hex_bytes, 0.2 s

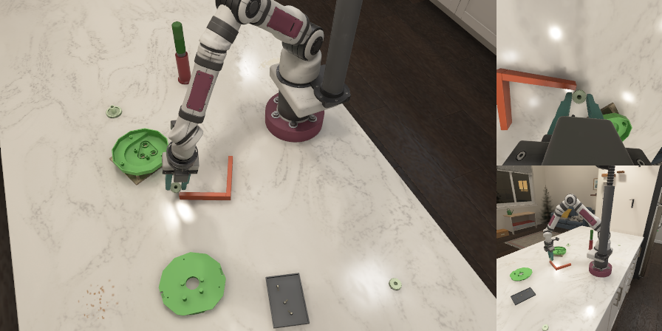R -189 906 628, -23 96 14, -96 -21 -16, 28. Camera 943, -1 80 61, 100 1 0

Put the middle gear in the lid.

7A683F7B480480F83DFFF
